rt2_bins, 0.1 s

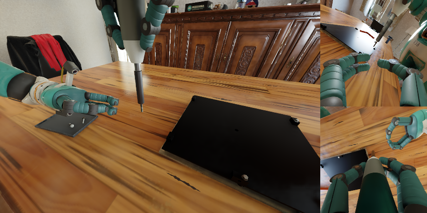R 390 17 996, 2 2 -100, 69 72 2, 23, tips 0 -22 145, 12 19 146, -12 18 146. L 406 86 863, -31 -95 -11, -85 22 47, 14, tips 0 16 129, 12 -15 131, -12 -15 130. Base. Camera 194 -6 1002, 84 -6 -54, -7 -100 0

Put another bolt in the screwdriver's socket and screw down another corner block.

0 128 120 122 127 128 158 237 128 128 128 128 128 128 128 128 128 130 132 128 125 95 124 227 128 128 128 128 128 128 128 128 128 128 128 128
